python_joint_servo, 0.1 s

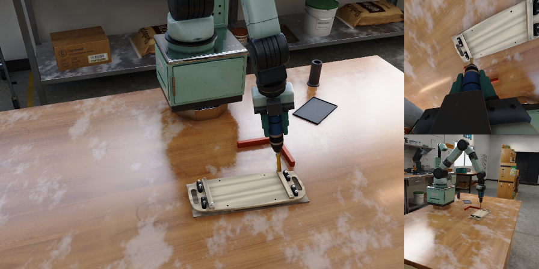R joints -3 35 6 116 17 28 13, 425 70 935, 0 19 -98, -33 -92 -18, 36. Camera 1178 -361 1541, -77 24 -59, 30 95 0
arm.servo_j([-0.053, 0.607, 0.100, 2.032, 0.290, 0.491, 0.221])
arm.gripper.move(0.036)

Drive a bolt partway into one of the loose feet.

arm.servo_j([0.186, 0.652, 0.249, 2.037, 0.385, 0.498, 0.015])
arm.gripper.move(0.027)
